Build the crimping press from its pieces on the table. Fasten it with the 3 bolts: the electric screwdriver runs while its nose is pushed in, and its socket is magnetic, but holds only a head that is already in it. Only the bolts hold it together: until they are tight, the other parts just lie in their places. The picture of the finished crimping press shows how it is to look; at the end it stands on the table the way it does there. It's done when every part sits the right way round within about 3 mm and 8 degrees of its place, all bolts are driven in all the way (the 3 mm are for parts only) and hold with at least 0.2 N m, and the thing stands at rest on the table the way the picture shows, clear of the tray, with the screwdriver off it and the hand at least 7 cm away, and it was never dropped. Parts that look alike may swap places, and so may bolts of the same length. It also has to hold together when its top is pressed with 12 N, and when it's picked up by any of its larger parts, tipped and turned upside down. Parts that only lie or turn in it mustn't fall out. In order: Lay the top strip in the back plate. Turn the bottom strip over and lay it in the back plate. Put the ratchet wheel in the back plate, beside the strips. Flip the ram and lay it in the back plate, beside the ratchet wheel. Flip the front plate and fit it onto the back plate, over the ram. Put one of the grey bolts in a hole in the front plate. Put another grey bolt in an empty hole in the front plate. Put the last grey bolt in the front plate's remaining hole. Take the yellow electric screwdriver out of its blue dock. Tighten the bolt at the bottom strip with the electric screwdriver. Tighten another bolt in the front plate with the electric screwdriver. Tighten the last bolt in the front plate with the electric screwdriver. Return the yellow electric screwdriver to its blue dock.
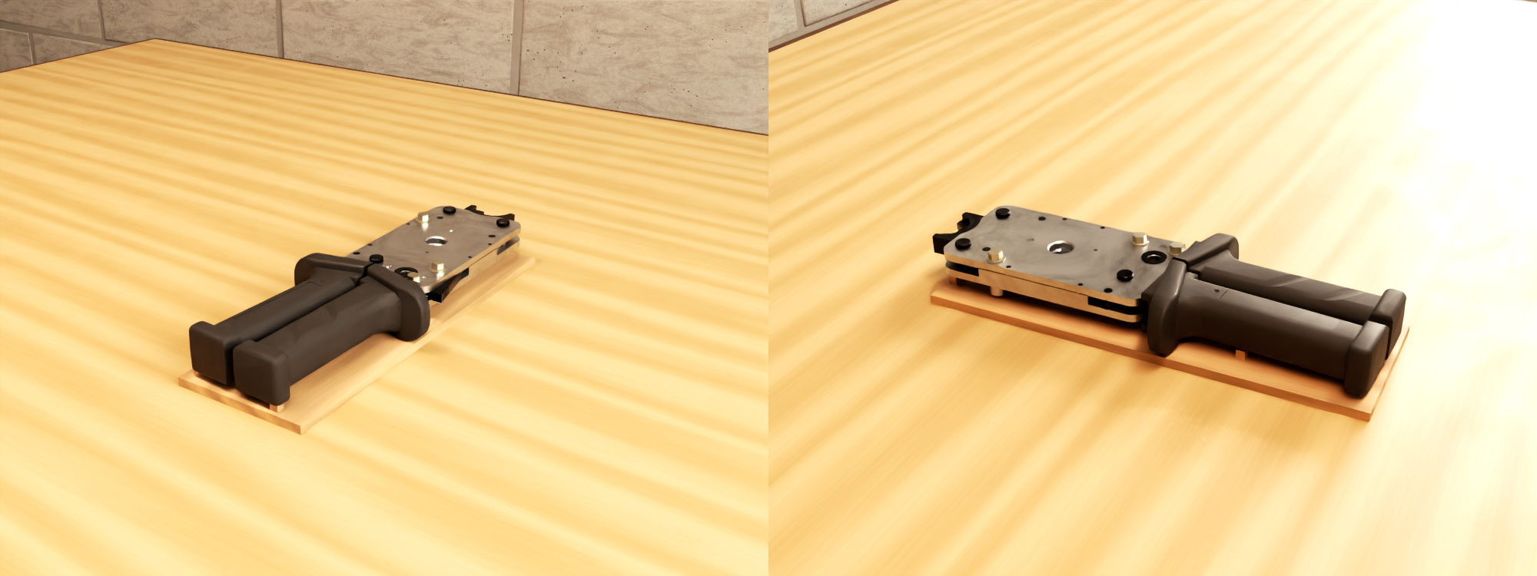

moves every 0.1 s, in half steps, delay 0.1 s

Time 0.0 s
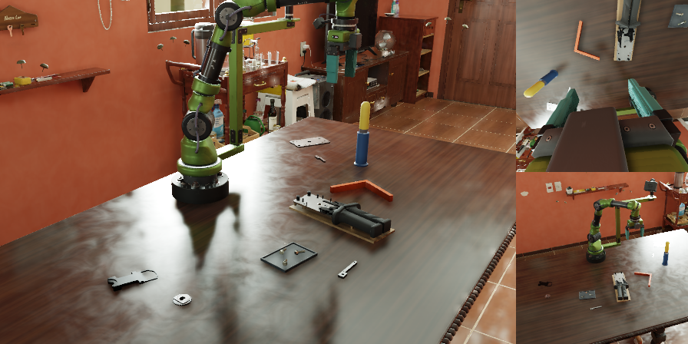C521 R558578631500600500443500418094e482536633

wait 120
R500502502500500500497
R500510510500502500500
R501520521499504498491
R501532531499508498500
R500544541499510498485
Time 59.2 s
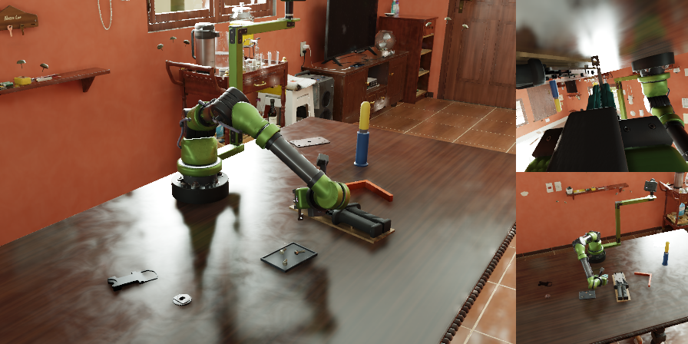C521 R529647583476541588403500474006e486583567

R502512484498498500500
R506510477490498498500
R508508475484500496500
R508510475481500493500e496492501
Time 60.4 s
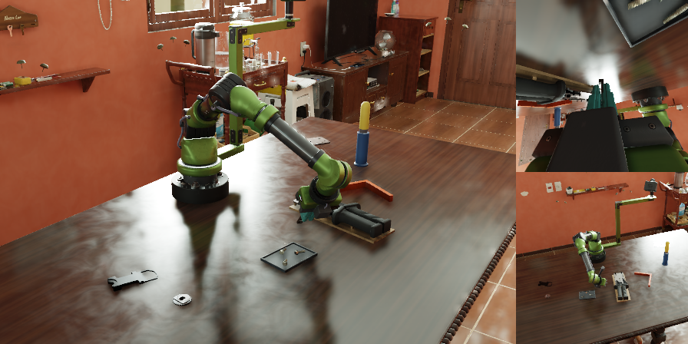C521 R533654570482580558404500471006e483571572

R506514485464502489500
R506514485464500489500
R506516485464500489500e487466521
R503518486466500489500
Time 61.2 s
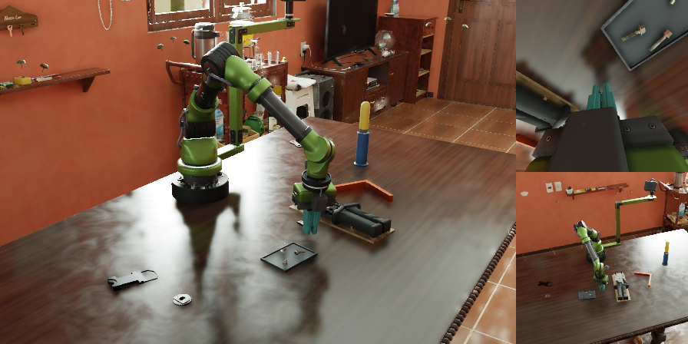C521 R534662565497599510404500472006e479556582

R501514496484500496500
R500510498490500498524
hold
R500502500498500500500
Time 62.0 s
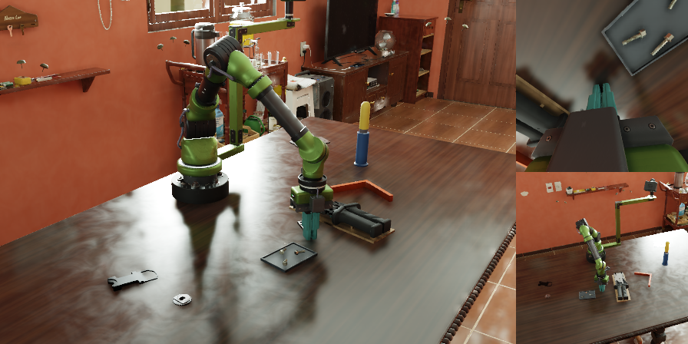C521 R535665564500600499404500472006e481555584

hold
hold
hold
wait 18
R499496504
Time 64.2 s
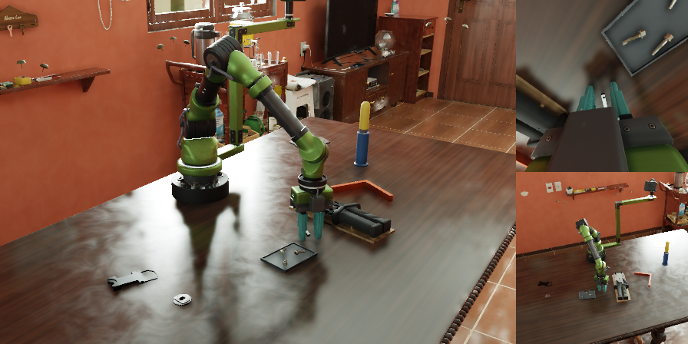C521 R535665564500600499404500472030e481555584

R498488508
R496482517
R493478529
R489488536
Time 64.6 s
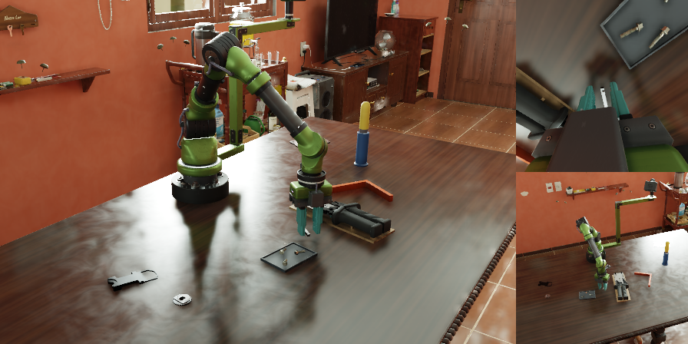C521 R534661568500600499404500472030e479552588

R487508538
R490520533
R493520521
R497512512
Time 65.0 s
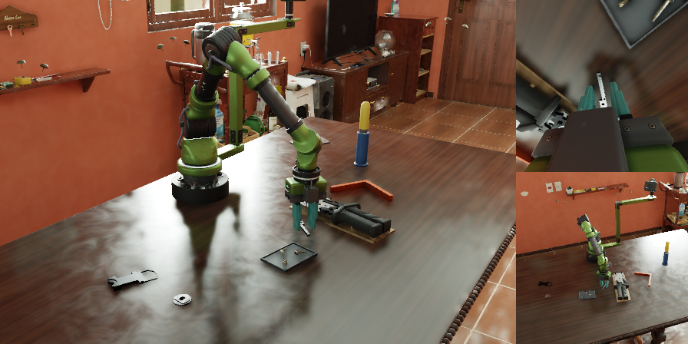C521 R532663574500600499404500472030e479550590

hold
hold
R500500500500500500470
hold
hold
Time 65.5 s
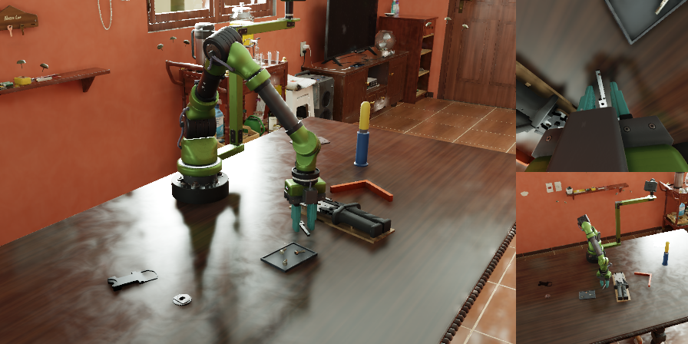C521 R531664575500600499404500472030e480550590

hold
hold
hold
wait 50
R500490500
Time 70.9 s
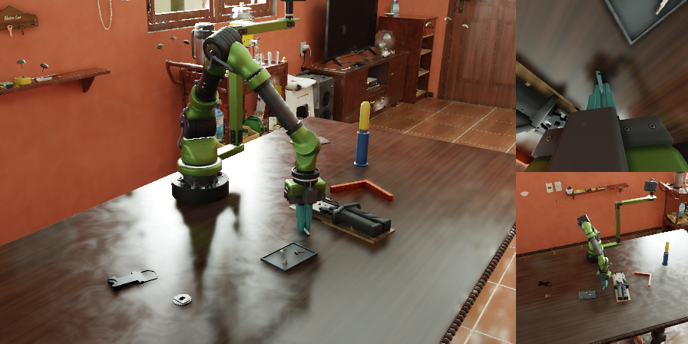C521 R531664575500600499404500472005e480550590

R502478500
R504464509500494500500e483486512
R505454522500486500500
R508448535500478500500
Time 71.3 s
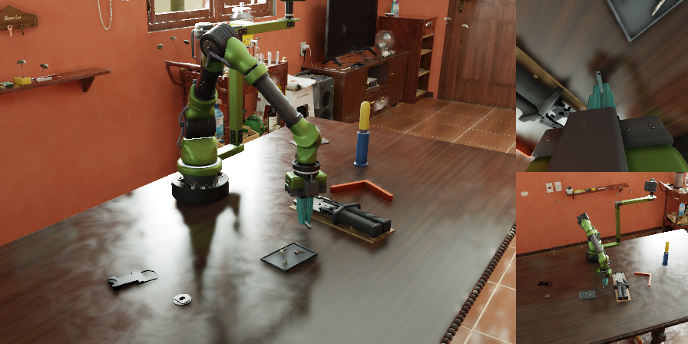C521 R532657577500600499406500467005e477547593

R512448544501472502500
R514464551501468502500
R517484556500466500500
R516502551500468500500
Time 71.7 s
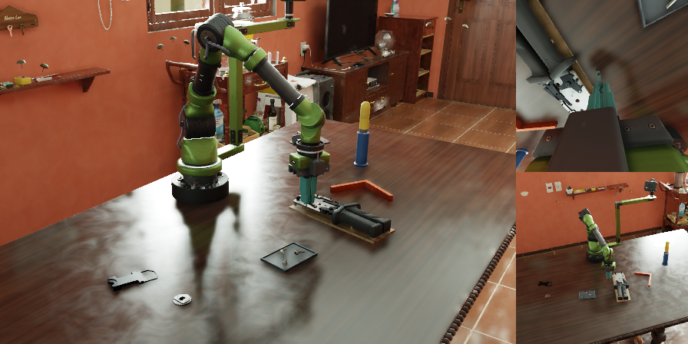C521 R535649587499600499414499449005e475543599

R514512545500472500500
R511518538500476500500
R508518527500482500500
R504518516502490500500
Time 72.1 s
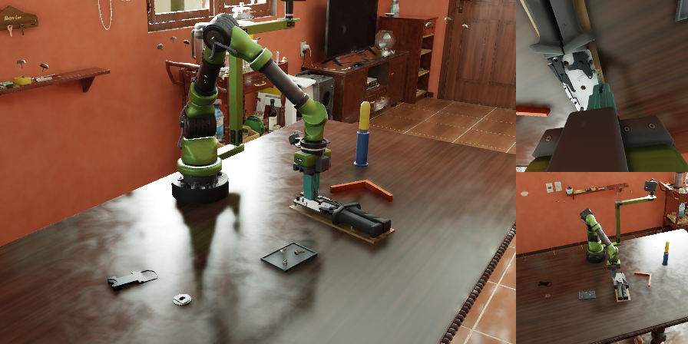C521 R538652596499600499427499432005e478544600

R502518509
R501512504500498500500
hold
hold
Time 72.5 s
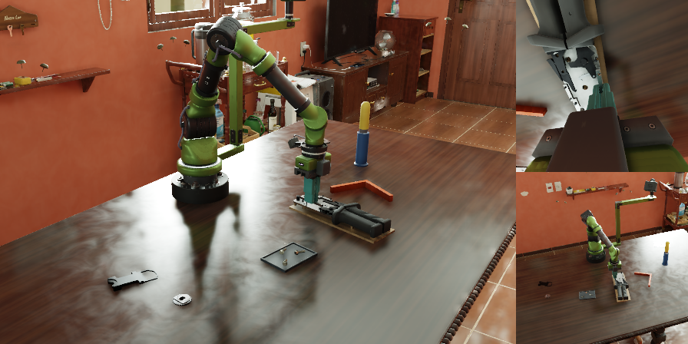C521 R538655598499600499429499429005e481545598

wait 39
R500504500
R500506500499500498500
R500508500
R500510498
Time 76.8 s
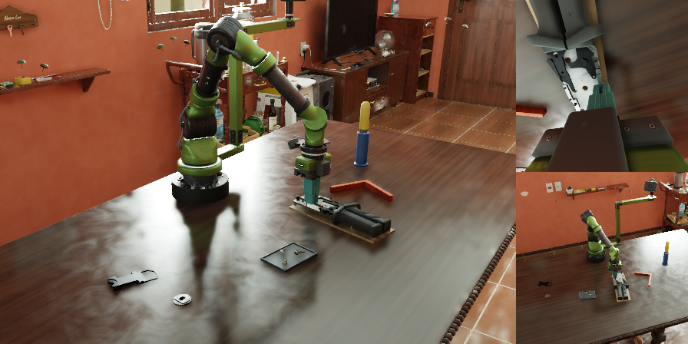C521 R538656598500600499429499430005e481545598

R500512498
R500500500
hold
hold
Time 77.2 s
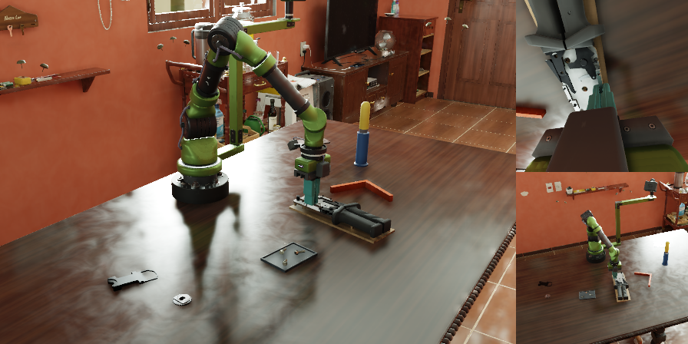C521 R538656598500600499429499430005e481545598

hold
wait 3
R502502499
R502504499
R502504500
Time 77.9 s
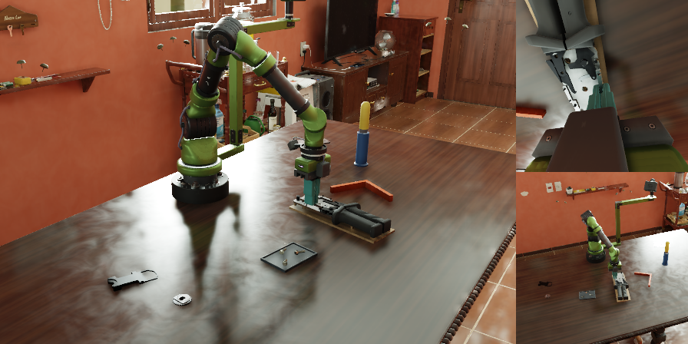C521 R538656597500600499429499430005e481545598

hold
R500500502
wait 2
R498500500
hold
R499500498
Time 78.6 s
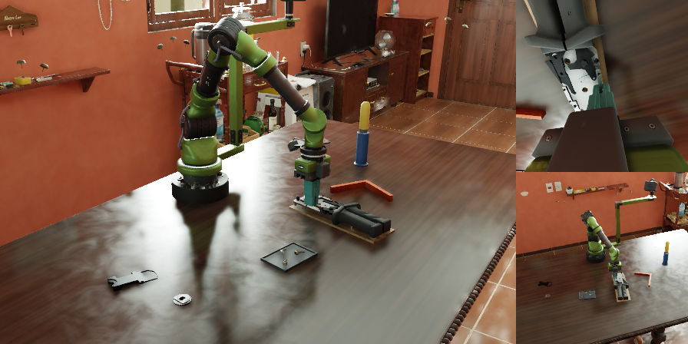C521 R538657598501600499429499430005e482545598

R501500496
hold
R502500499
hold
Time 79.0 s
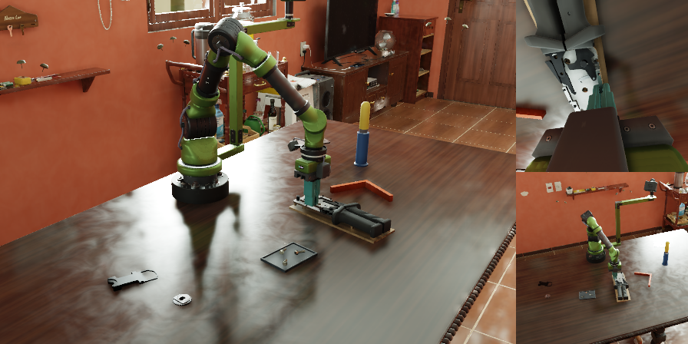C521 R538657597500600499429500430005e482546598

hold
R500500500
hold
hold
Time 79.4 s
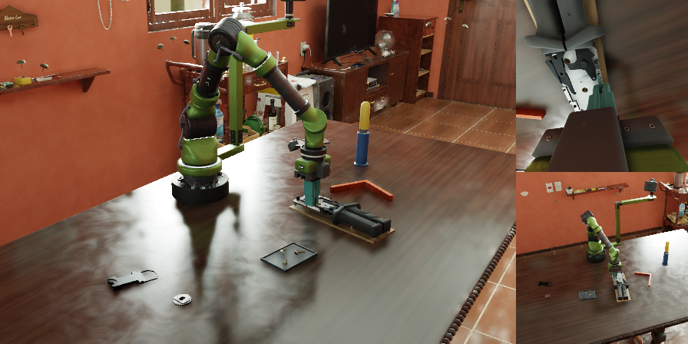C521 R538657597500600499429499430005e482546598

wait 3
R500502500
R500506500
R500508500
R500508500
R500508500
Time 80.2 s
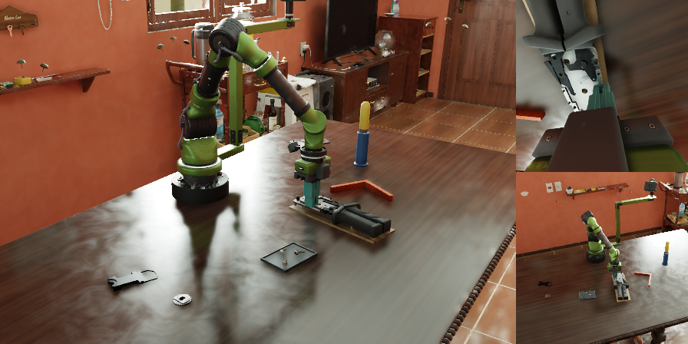C521 R538658597500600499429499430005e483546597

R500506498
R500504498
hold
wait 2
R500502498500500500514
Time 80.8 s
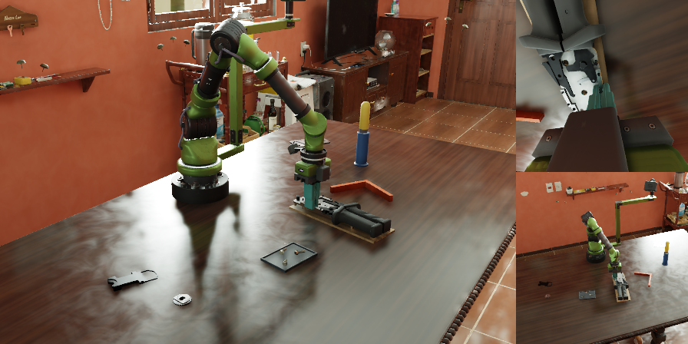C521 R538659597500600499429499430005e483547597

R500502498500500500506
hold
hold
R500502500
hold
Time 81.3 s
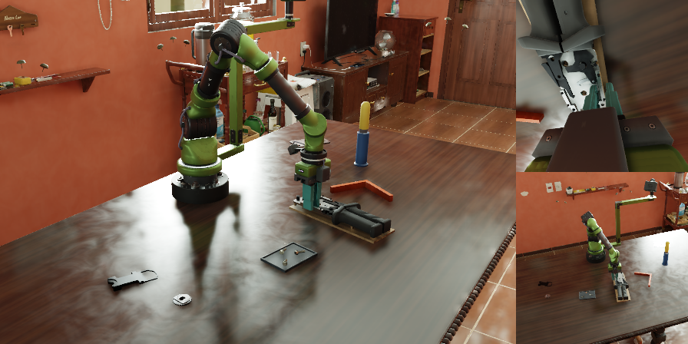C521 R538659597500600499429499430011e483547597

hold
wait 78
R500490500
R498478500500500500505
R489476487
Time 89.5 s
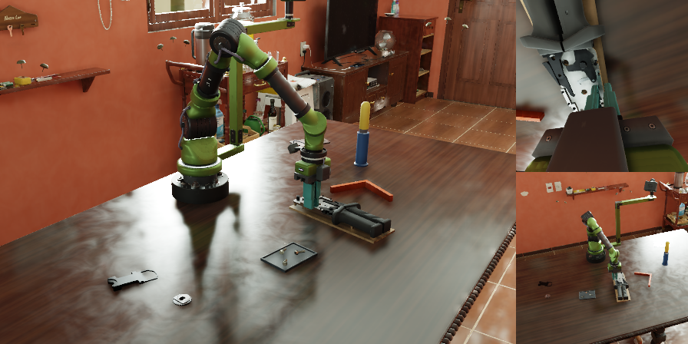C521 R538657597500600499429500430011e482546598

R477478470
R465486450500498500500
R455498433500498500503
R445502423e457502481
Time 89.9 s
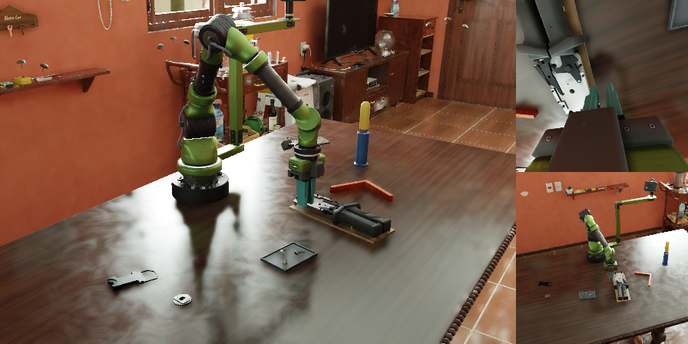C521 R531654587500600499430500429019e474544598

R440500417500498500503
R440500415
R442502416500498500504
R440502415e480504491
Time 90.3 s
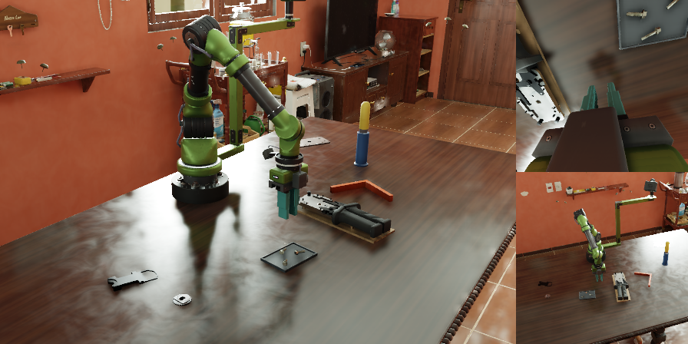C521 R519654571501600499430500428026e467544595

R440502417500500502503e494502499
R440500415500498502500e501502496
R439500413e500508490
R439502415e496512483
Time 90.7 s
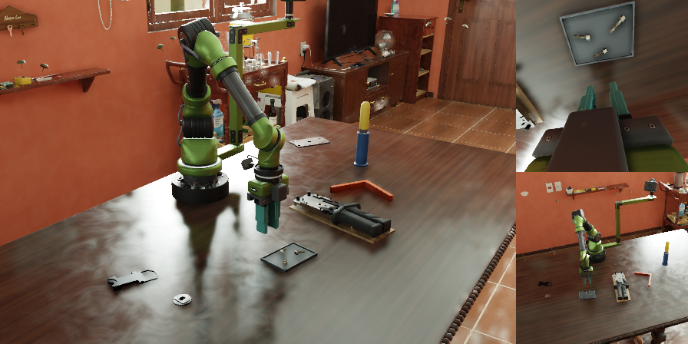C521 R504654550500600500431500427029e464546592

R438504417498498500505e494516476
R438504417e496520472
R441502413500498502500
R443502414e496528464
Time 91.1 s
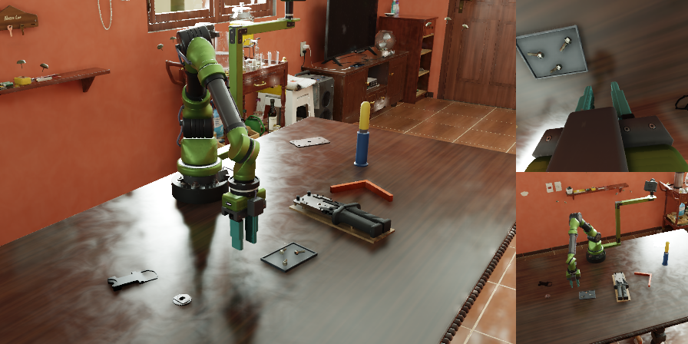C521 R491655531500600500432500427034e463550586

R440502417e498530467
R441502420498498500500e498532465
R441502420498498500505
R445502421500498500500e495544460
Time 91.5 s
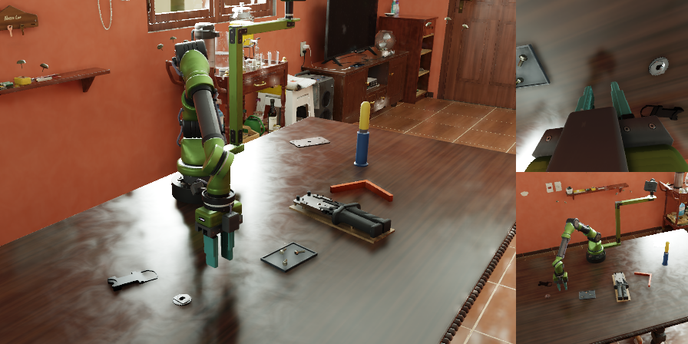C521 R478655513500600500433500426034e461558577

R445500423
R455500433
R460500447498500501497e495540472
R471502460
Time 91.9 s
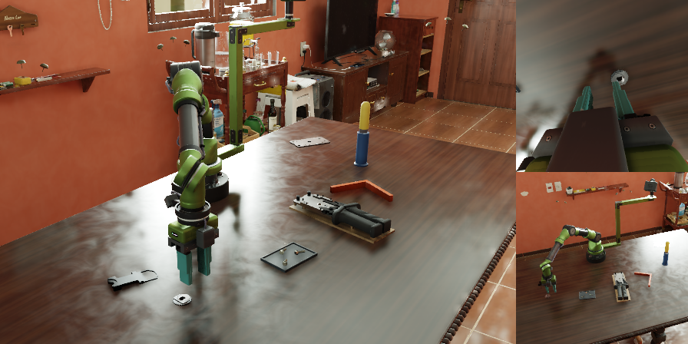C521 R468656498500600500433500426039e460568569

R478502472498498500500e504524484
R487502485
R497500495500500500500
hold
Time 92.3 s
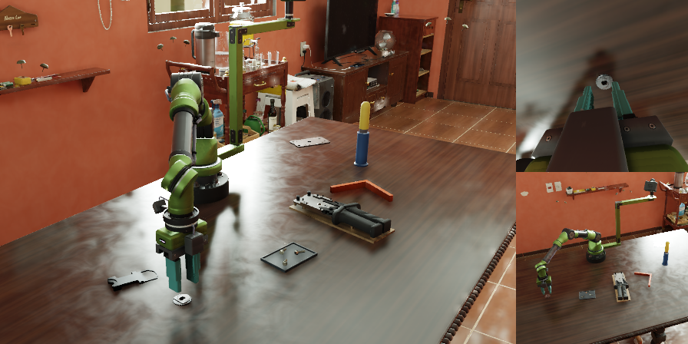C521 R464656494500600500434500425036e460571567

hold
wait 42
R498510500
R498520500
R498526500500502500500
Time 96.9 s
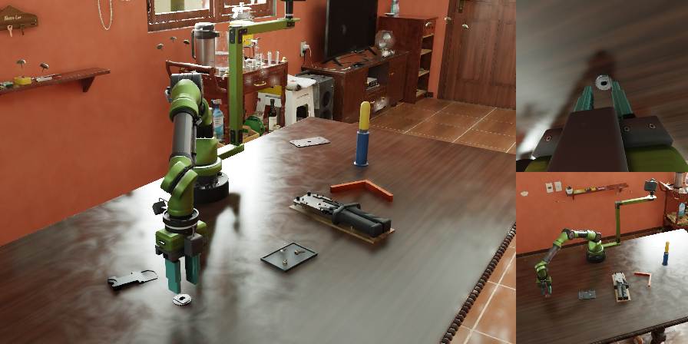C521 R464658494500600500434500425036e460572567

R498528500
R498526500
R500522500
R500512500
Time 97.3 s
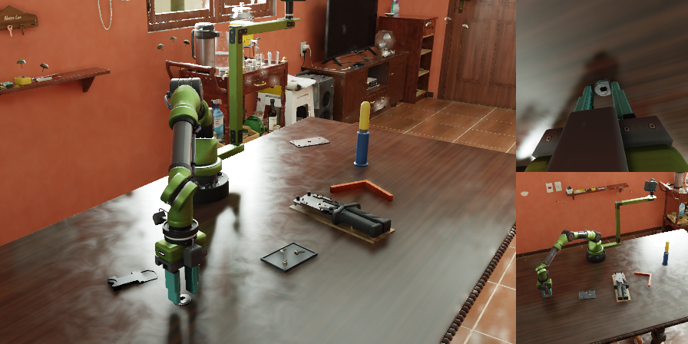C521 R464663494500600500433500426036e460574566

R500504500
hold
R500500500500500500495
hold
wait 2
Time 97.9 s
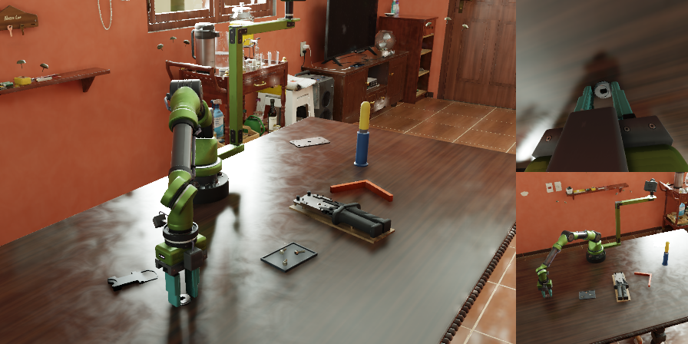C521 R464664494500600500433500426031e460575565

R500500500500500500495
hold
R500500500500500500495
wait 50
R500496500
R502486500
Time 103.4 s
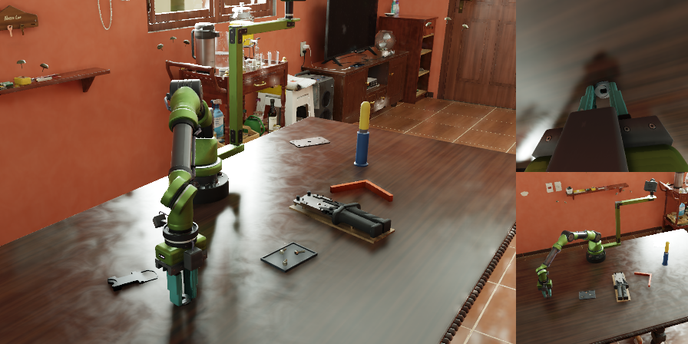C521 R464664494500600500433500426027e460575565

R505478505500504500500
R513480522500512500500
R525488539500520500500
R539492553500526500500
